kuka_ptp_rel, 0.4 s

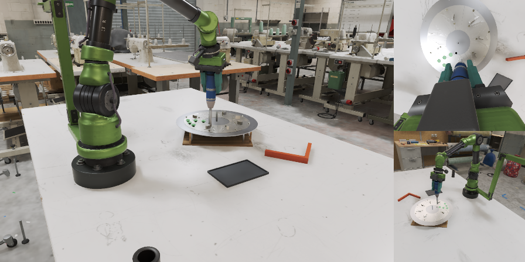R joints -38 9 -37 110 2 59 -58, 403 55 191, 22 15 -96, 54 -84 -1, 37. Camera -172 -743 401, 51 79 -35, 84 -54 1

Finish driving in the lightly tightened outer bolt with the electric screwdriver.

GRIP(0.5)
